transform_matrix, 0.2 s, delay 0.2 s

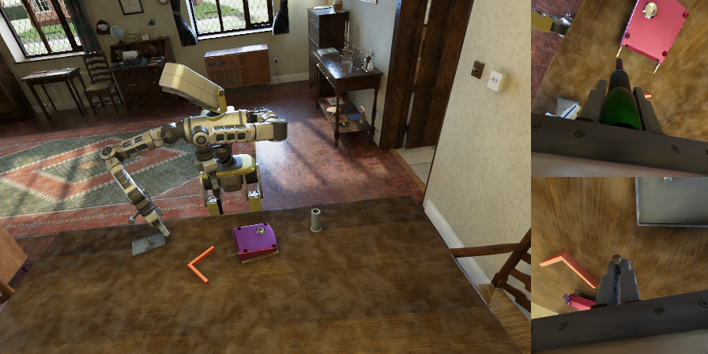R 370 -288 76, 25 40 -88, -86 -32 -39, 5. L 404 -19 329, -2 2 -100, 94 34 -1, 35. Base. Camera 1372 162 987, -82 2 -57, 10 99 -11
right matrix: 0.441 -0.862 0.251 0.370 -0.858 -0.323 0.399 -0.288 -0.263 -0.392 -0.882 0.076; gripper: 0.005
left matrix: -0.335 0.942 -0.015 0.404 0.942 0.336 0.022 -0.019 0.026 -0.007 -1.000 0.329; gripper: 0.035
base: 0.000 0.000 0.000

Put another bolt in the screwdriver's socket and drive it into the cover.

right matrix: 0.667 -0.670 0.326 0.373 -0.729 -0.498 0.470 -0.253 -0.153 -0.551 -0.820 0.081; gripper: 0.000
left matrix: -0.344 0.939 -0.009 0.404 0.939 0.344 0.016 -0.025 0.018 -0.003 -1.000 0.331; gripper: 0.000
